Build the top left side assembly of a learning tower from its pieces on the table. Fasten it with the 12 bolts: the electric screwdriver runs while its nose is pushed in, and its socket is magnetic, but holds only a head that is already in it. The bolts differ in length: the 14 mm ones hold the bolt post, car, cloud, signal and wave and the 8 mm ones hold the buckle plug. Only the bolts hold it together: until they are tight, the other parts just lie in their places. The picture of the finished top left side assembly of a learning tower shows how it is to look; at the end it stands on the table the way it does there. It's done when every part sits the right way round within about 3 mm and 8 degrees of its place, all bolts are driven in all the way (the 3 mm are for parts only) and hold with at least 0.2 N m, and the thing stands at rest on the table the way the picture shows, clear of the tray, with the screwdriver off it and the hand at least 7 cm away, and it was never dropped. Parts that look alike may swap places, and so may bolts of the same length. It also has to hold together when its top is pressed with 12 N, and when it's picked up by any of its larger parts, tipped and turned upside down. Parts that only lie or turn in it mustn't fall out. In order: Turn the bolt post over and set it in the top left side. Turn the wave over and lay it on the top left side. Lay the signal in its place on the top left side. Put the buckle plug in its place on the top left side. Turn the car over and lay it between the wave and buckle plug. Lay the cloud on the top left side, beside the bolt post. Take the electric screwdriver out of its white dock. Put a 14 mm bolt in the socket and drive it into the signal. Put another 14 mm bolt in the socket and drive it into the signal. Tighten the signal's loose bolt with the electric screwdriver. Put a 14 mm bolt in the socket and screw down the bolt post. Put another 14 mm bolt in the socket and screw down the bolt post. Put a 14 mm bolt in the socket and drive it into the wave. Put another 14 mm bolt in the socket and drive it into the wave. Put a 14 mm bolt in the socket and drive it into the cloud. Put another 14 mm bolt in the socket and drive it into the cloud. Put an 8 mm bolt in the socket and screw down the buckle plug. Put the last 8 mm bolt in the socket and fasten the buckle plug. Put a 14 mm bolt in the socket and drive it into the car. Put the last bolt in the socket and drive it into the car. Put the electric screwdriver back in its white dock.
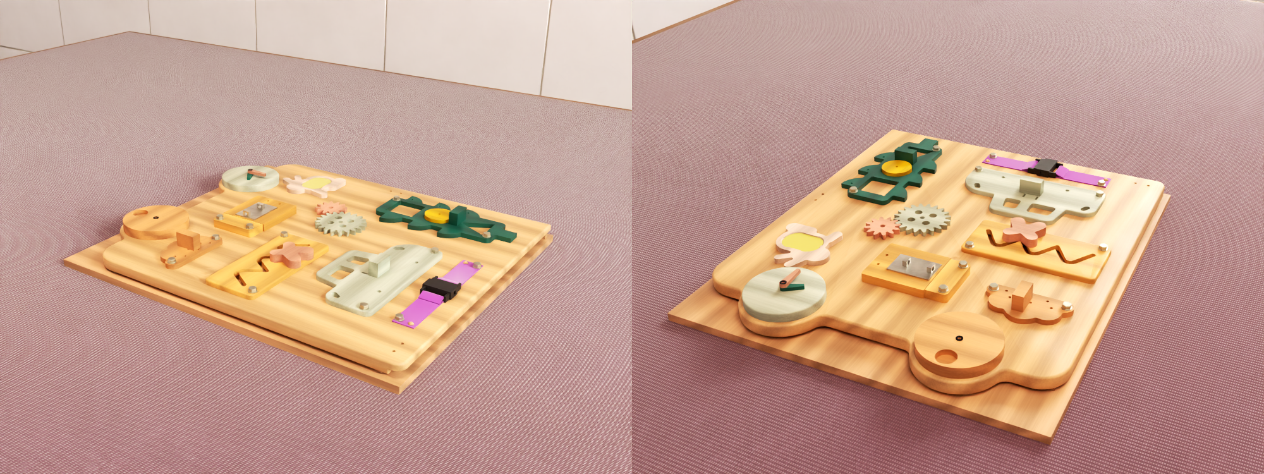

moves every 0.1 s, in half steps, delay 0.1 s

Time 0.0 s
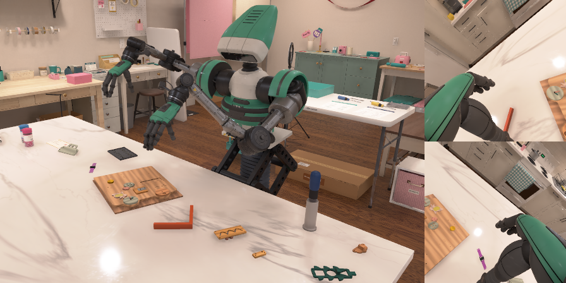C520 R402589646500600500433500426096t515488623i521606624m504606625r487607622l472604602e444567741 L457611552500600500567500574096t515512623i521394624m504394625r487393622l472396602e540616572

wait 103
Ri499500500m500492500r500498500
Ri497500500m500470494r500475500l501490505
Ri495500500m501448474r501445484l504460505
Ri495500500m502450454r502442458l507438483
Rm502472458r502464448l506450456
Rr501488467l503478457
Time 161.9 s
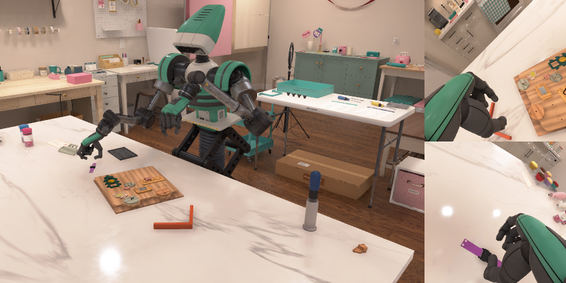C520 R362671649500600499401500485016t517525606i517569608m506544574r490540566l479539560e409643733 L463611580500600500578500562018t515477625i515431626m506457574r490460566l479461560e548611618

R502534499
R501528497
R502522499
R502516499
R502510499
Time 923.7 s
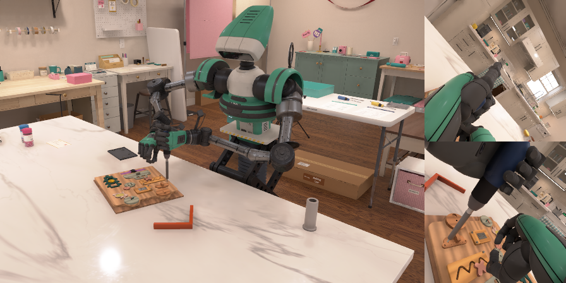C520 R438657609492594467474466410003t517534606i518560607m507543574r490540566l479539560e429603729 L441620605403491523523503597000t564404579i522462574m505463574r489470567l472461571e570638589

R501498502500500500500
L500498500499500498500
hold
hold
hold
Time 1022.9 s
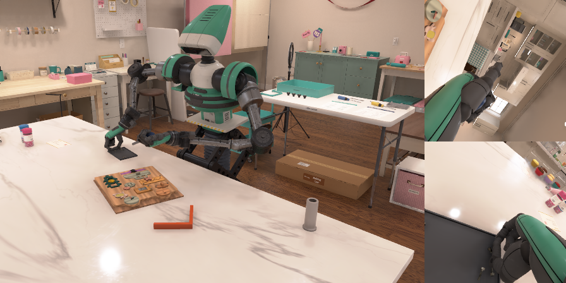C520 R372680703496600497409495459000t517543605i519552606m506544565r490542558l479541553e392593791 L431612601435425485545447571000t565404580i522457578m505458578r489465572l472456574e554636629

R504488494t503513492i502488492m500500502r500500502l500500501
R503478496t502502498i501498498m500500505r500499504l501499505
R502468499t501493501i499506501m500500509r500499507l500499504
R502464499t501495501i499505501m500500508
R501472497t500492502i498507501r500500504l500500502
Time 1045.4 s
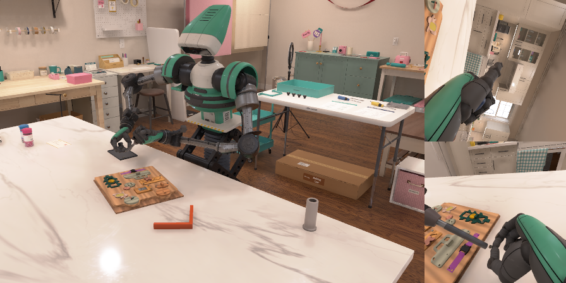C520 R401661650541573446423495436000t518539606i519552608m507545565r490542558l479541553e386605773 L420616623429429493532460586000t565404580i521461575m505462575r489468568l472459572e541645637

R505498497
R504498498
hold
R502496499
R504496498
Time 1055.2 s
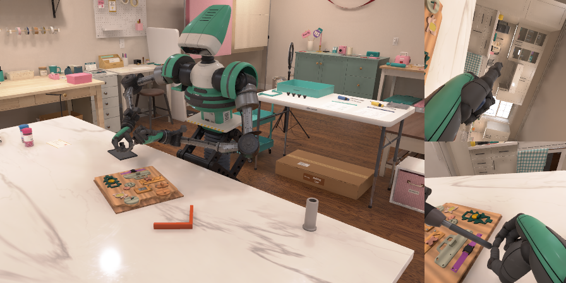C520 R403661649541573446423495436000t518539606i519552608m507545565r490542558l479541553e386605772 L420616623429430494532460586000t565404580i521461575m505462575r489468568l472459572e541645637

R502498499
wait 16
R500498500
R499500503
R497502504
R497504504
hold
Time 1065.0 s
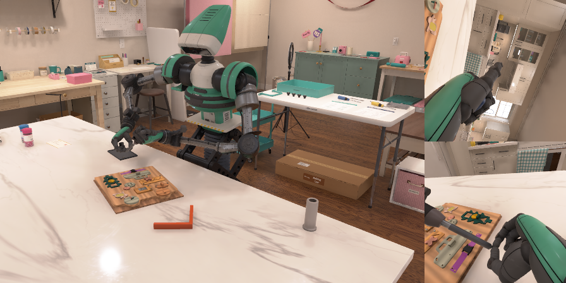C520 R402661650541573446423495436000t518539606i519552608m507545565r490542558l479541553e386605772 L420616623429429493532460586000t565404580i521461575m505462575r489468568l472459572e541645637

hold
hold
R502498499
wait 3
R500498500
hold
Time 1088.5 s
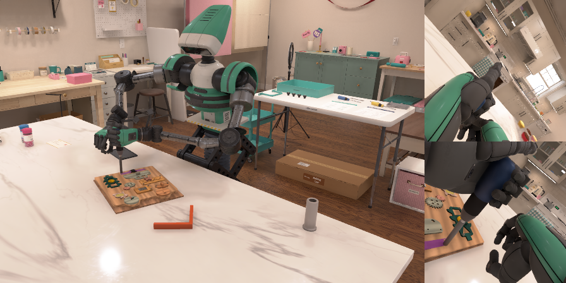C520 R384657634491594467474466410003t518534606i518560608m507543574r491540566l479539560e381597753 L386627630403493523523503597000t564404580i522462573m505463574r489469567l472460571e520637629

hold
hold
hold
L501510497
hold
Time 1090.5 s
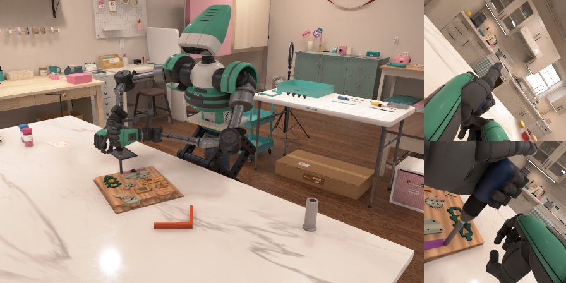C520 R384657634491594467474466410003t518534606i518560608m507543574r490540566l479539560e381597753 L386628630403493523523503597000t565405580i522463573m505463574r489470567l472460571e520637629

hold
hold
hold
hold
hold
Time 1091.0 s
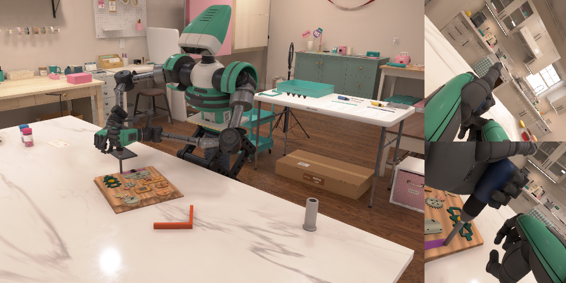C520 R384657634491594467474466410003t518534606i518560608m507543574r490540566l479539560e381597753 L386628630403493523523503597000t565405580i522463573m505463574r489470567l472460571e520637629

hold
hold
hold
hold
hold
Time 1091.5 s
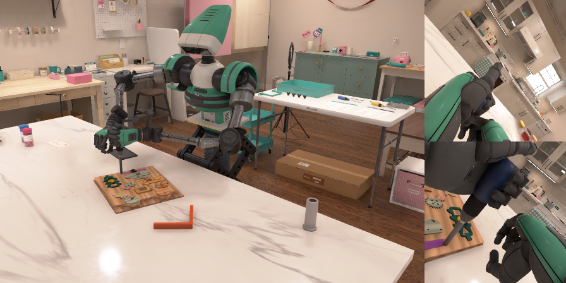C520 R384657634491594467474466410003t518534606i518560608m507543574r491540566l479539560e381597753 L386628630403493523523503597000t565405580i522463573m505463574r489470567l472460571e520637629

hold
hold
hold
hold
hold
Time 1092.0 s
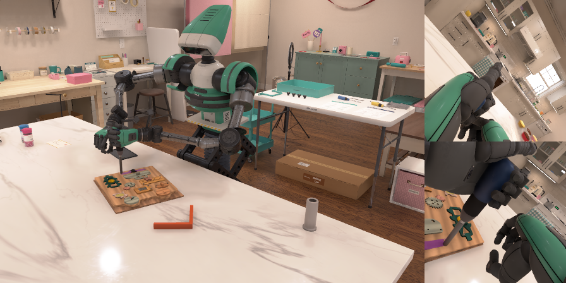C520 R384657634491594467474466410003t518534606i518560608m507543574r491540566l479539560e381597753 L386628630403493523523503597000t565405580i522463573m505463574r489470567l472460571e520637629

hold
hold
hold
L499508498501498502500
L501506497501496502500
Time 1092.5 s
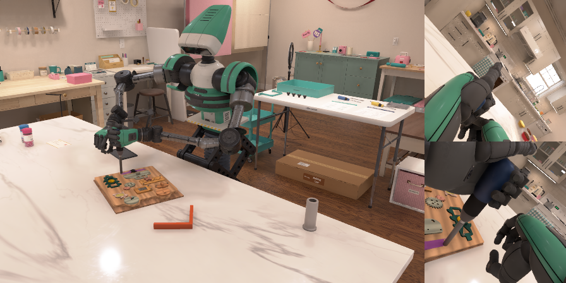C520 R384657634491594467474466410003t518534606i518560608m507543574r490540566l479539560e381597753 L386628630403493523523503597000t565405580i522463573m505463574r489470567l472460571e520637629

L500498496501494502500
L502492495501494502500
L503488496501494502500
L502484499
L500482500
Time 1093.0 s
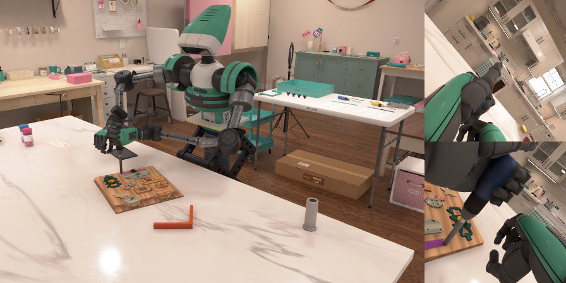C520 R384657634491594467474466410003t518534606i518560608m507543574r491540566l479539560e381597753 L386626629402493518518502598000t564405580i522463573m505463574r489470567l472460571e519638630

R501498502
Lr500499495
hold
hold
L503494501
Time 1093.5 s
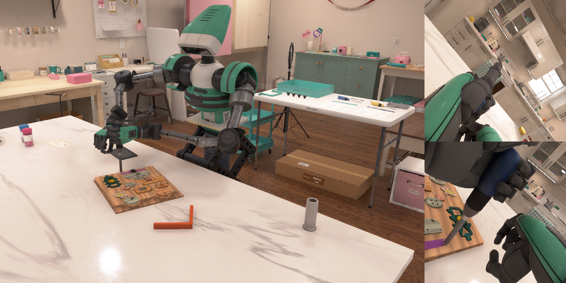C520 R383657634491594467474466410003t518534606i518560608m507543574r490540566l479539560e381597754 L386624629402492518518502598000t564405580i522463573m505463574r489470566l472461571e519637630

L503484501
L500474500
L500470500
L501474502
hold
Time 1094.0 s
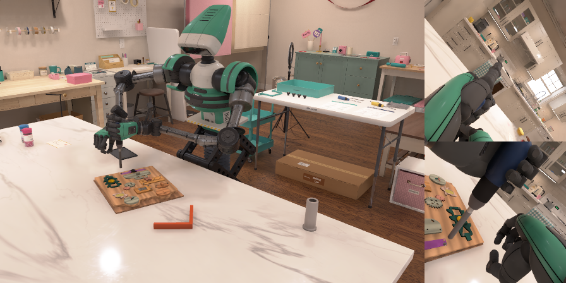C520 R383657634491594467474466410003t518534606i518560608m507543574r490540566l479539560e381597754 L387619629402492518518502598000t564405580i522463573m505463574r489470566l472461571e519636629

hold
hold
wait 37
L504498498503500501500
L513496489506498504500e511498495
L524496477512498510500e521500492
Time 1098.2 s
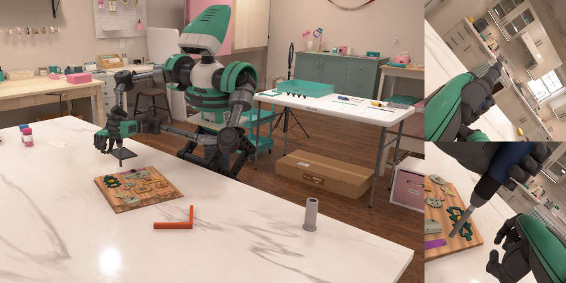C520 R383657634491594467474466410003t518534606i518560608m507543574r491540566l479539560e381597753 L387618629402491518518502598000t564405580i522463573m505463574r489470566l472461571e519636628

L535496467517498516500e532502493
L545498460523498520500e539504494
L552494456529498526500e545504496
L557496454533498531500e548506498
L562492454537500533500e552506501
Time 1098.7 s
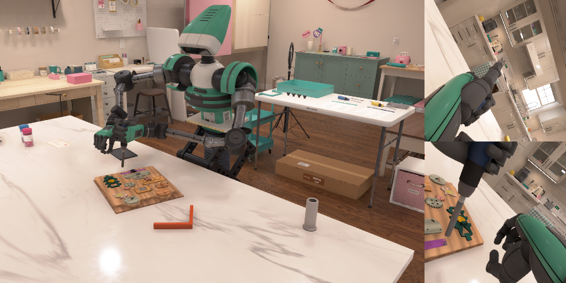C520 R383657634492594467474466410003t518534606i518560608m507543574r491540566l479539560e381597754 L397617620405472512516486598000t564405580i522463573m505463574r489470566l472461571e528637627

L565492456537502535500e553506503
L567492460540504536500e552504506
L566492463540506536500e551500504
L564490466539508534500
L559492471536508531500e547494501
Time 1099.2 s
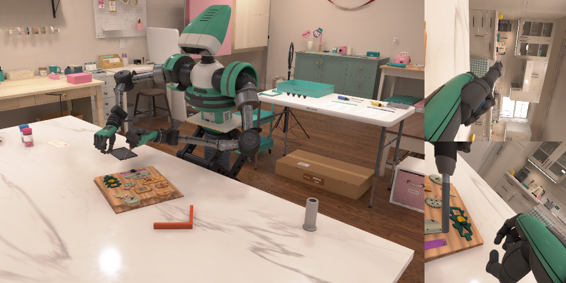C520 R383657634491594467474466410003t518534606i518560608m507543574r490540566l479539560e381597754 L415614608419441499528460587000t564405580i522463573m505463574r489470566l472461571e542638628

L556492477531508527500
L546492484526508521500
L533492490521506514500e529488499
L519494493513504509500
L507496496
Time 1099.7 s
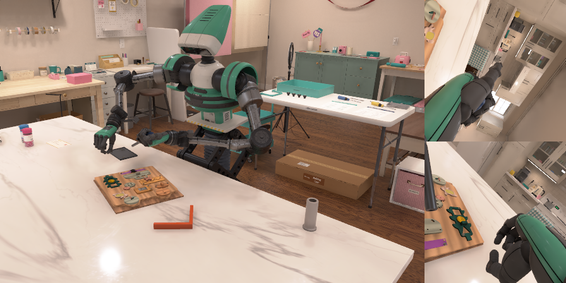C520 R384657634491594467474466410003t518534606i518560608m507543574r491540566l479539560e381597754 L430612602434427486544446572000t564405580i522463573m505463574r489470566l472461571e553635628

L502500499501500502500
hold
hold
hold
hold
hold
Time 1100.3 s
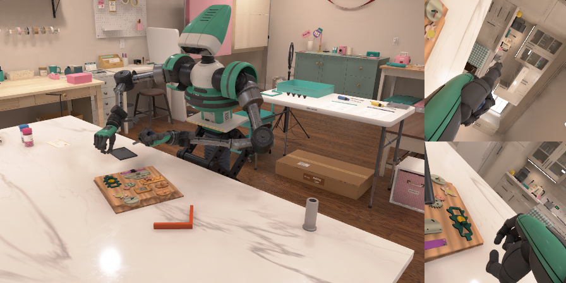C520 R384657634491594467474466410003t518534606i518560608m507543574r491540566l479539560e381597753 L431612602435425485546446571000t564405580i522463573m505463574r489470566l472461571e554635628

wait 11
R513498498499500498500
R528496497497498495500
R549490500496500487500
R567484505493502481500
R567486523493508477500
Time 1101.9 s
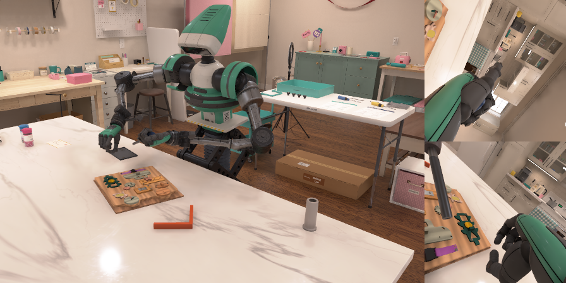C520 R392656634498593465472466411003t518534606i518560608m507543574r490540566l479539560e381598754 L431612602435425485546446571000t564405580i522463573m505463574r489470566l472461571e554635628

R553490543493514472500
R524496566497520475500
R496504582502524481500e511486572
R476512590506524486500
R465516591509524491500
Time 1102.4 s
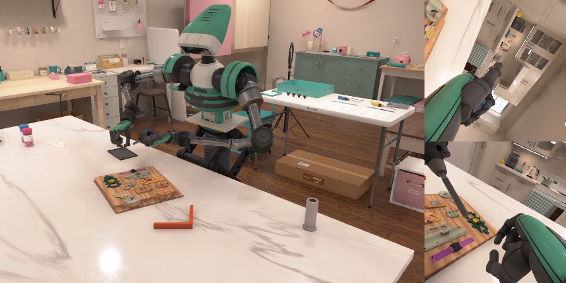C520 R399655650511592461450471418003t518534606i518560608m507543574r490540566l479539560e383599767 L431612602435425485546446571000t564405580i522463573m505463574r489470566l472461571e554635628

R462520590512522496500
R461522588513520500500
R464524589515518499500
R467522590516516501500
R469524591517514503500
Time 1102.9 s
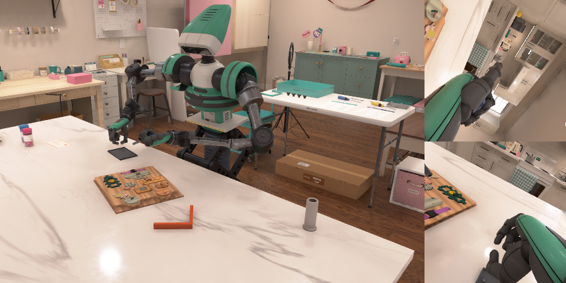C520 R388661677506596471434482427003t518534606i518560608m507543574r490540566l479539560e391591789 L431612602435425485546446571000t564405580i522463573m505463574r489470566l472461571e554635629

R470524593518514505500
R475524593520514504500
R478524591520514504500
R481524588520512504500
R483522582518510505500e531480531
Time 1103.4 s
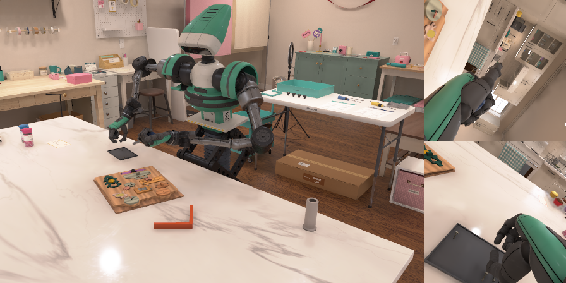C520 R381667700500599486426490434003t518534606i518560608m507543574r490540566l479539560e397585799 L431612602435425485546446571000t564405580i522463573m505463574r489470566l472461571e554635629

R487518564515508504500 Le501500497
R490512543511506504500e516492514 L500498500
R494504523 Le500494500
Re504504503
L500492500501500502500
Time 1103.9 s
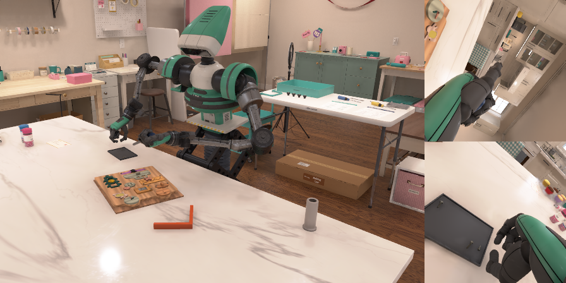C520 R377671713496600495423494437003t518534606i518560608m507543574r490540566l479539560e402581804 L431612602435425485546446571000t564405580i522463573m505463574r489470566l472461571e554636628

R503502501502500499500
hold
hold
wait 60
R500502500t500502500i500497500
R504512494t500505500i500495500
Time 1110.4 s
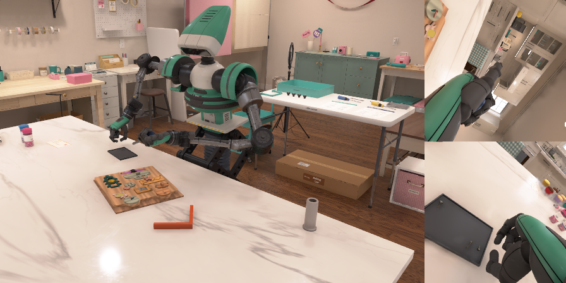C520 R378671713496600496423495437003t518534606i518560608m507543574r490540566l479539560e403581804 L431612602435425485546446571000t564405580i522463573m505463574r489470566l472461571e554636628

R506520490t500504500i500495500
R505516493t500503500i501494499
Ri501495499
Rt500501500
Rt500503500
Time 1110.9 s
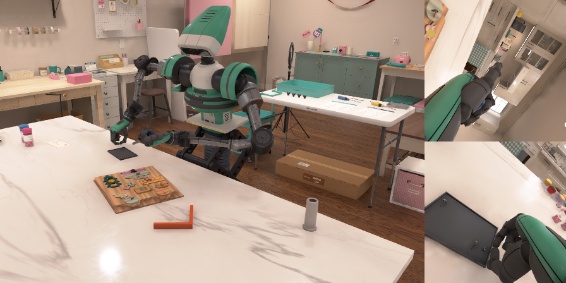C520 R378674711496600496422495437000t518538606i519552608m507543574r490540566l479539560e401583802 L430612602435425485546446571000t564405580i522463573m505463574r489470566l472461571e554636628

Rt500504500i500499500
R500500500t500502500i499500500
R498508501t501505497i501494497r500500499l500501499
R498516501t502512491i503487491m500500497r500500497l501500498
R498520501t503519486i504481486l501500497
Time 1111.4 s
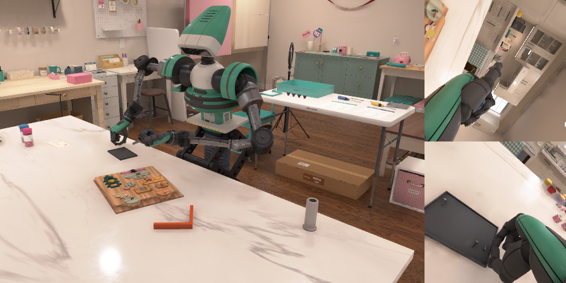C520 R378676711496600496423495437000t518541606i519551608m507543574r491540565l479539559e400583802 L431612602435425485546446571000t564405580i522463573m505463574r489470566l472461571e554636628

R498520501t503521485i504481485m500500497r500500497l501500497
R501516497m500500497r500500497
R505510493m500500497l500500498
R507504492m500500497r499500497l500500498
R508502489m500500497l500500498
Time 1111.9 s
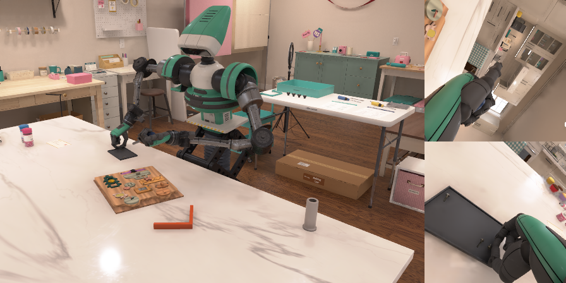C520 R379680711496600496423495437000t518541606i520550607m507544568r491540561l479539555e398586800 L431612602435425485546446571000t564405580i522463573m505463574r489470566l472461571e554636628

R510502488m500500497r500501497l500501498
R508500489m500500497r500501498l500501498
R505494493m500501498
R504488496t503520486i504482486r500501499
R502476499t503515490i503488490m500500502r500500501l500500501
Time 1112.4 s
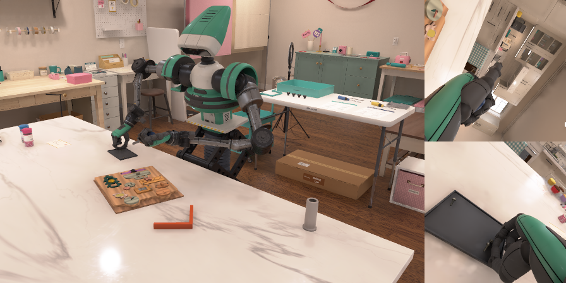C520 R381680708496600496423495437000t518541606i520550607m507544564r490541557l479540552e397587798 L431612602435425485546446571000t564405580i522463573m505463574r489470566l472461571e554636628

R502466499t501506496i501496497m499500506r500498503l500500503
R502464499t500494500i499508500m499499508r500499506l500499503
R502470499t500492501i499510501l500499506
R502482499t500493501m500500505r500500503
Rm500500502r500500502
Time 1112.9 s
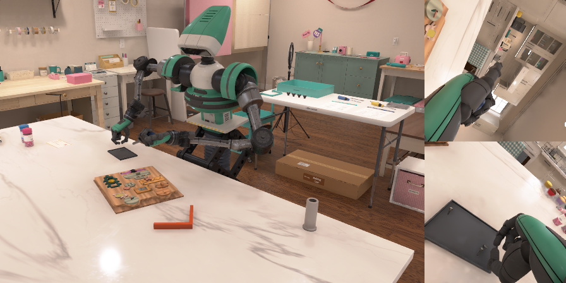C520 R381672708496600496422495437000t518536607i519558608m506543572r490540563l478539558e399584801 L431612602435425485546446571000t564405580i522463573m505463574r489470566l472461571e554636628

Rm500500502r500500502
hold
Rr500500502l501500500
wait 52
R500502500498498496500
R497508499495496494500
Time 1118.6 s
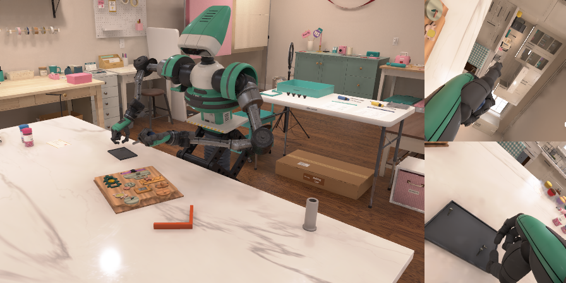C520 R381672708497600496423495437003t518533607i519561608m506543575r490540566l479539560e399584801 L431612602435425485546446571000t564405580i522463573m505463574r489470566l472461571e554636628

R493516495491492487500
R490522494488488479500
R490524494488488479500
R491522495490492485500
R494518496493496490500
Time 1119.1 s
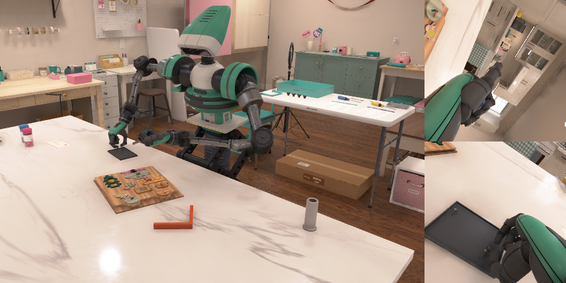C520 R380677706512599488428500431003t518533607i519561608m506543575r490540566l479539560e399584801 L431612602435425485546446571000t564405580i522463573m505463574r489470566l472461571e554636628

R497514499496498496500
R498512501
R500508500
hold
hold
